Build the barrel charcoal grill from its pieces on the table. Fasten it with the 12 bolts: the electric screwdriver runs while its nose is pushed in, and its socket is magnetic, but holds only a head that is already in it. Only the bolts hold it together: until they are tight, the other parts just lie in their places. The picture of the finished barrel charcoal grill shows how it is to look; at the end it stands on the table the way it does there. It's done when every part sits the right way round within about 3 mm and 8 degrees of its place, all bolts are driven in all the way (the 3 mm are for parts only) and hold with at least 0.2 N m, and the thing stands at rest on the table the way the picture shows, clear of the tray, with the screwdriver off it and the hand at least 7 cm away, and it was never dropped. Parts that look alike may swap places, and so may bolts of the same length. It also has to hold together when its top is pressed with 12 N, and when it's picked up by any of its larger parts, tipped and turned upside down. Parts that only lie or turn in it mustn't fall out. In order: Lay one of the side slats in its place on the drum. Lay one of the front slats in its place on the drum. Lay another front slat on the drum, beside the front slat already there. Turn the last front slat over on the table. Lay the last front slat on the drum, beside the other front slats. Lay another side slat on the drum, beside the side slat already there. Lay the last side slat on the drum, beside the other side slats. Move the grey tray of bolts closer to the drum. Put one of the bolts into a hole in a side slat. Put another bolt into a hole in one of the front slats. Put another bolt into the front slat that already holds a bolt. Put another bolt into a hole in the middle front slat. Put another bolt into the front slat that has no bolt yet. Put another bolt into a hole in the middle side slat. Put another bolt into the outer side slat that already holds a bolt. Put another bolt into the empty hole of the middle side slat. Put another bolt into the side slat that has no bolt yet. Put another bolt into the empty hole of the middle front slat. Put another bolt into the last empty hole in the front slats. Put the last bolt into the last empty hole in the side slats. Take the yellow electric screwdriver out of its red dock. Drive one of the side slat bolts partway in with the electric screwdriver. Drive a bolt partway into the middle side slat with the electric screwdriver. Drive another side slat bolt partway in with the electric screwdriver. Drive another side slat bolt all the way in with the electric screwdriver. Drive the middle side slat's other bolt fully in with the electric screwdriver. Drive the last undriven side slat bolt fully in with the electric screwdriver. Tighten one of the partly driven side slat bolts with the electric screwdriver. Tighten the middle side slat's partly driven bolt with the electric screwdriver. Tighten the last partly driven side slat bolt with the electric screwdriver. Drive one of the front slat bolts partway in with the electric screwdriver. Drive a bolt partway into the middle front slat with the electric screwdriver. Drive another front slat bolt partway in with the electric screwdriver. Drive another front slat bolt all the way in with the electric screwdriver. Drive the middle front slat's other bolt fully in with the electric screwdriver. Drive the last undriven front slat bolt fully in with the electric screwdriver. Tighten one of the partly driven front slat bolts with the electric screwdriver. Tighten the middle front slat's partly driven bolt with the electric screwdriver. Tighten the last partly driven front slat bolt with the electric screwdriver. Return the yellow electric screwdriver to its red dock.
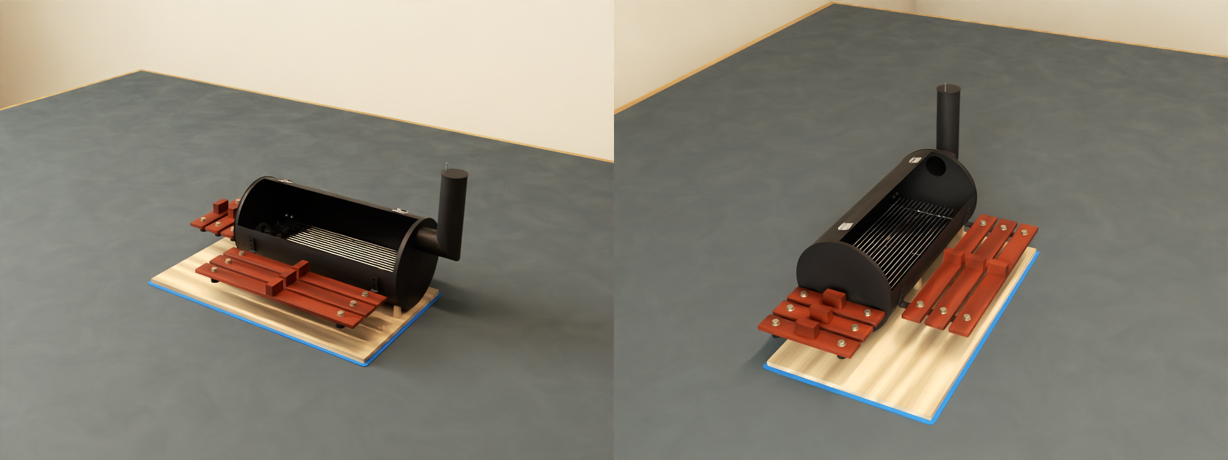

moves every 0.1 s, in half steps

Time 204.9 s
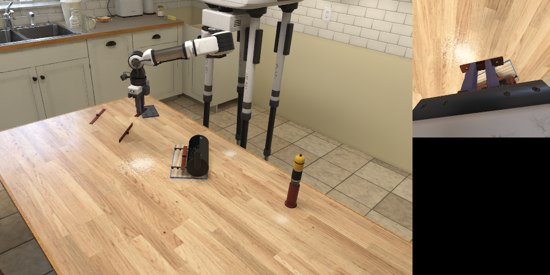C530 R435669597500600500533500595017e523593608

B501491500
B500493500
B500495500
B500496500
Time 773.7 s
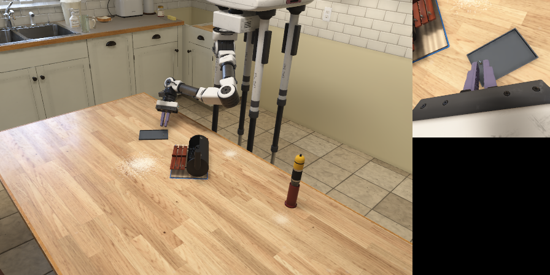C530 R455711641488570430401500516011e536660628

R496504503490464501500e404462489
R498508502490464499500e385420486
R498508500490462499500e378406493
R498508500490464499500e392422507
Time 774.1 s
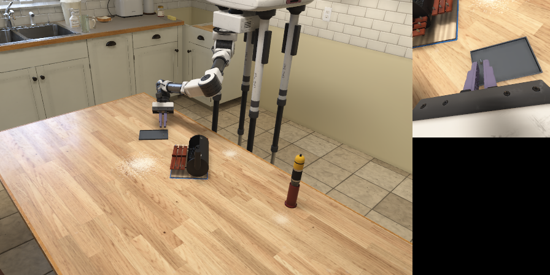C530 R455712642508564424401500489011e513646626

R498512502492470499500e423458515
R498512502496480499500e453484513
R500512502498490498500
R500506500500496500500
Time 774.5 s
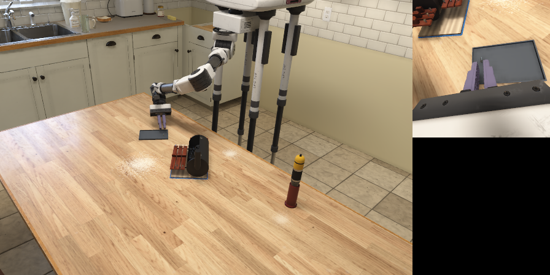C530 R454715642518561423403500477011e501641628

hold
hold
hold
R500500500
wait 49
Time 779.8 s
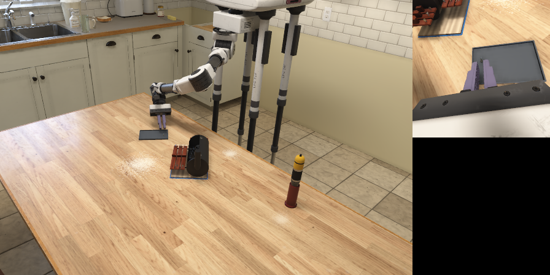C530 R454715642518562423403500477011e501641628

R501504494e498488500
R504508483e498480498
R507512475e497472496
R508516473500498500500
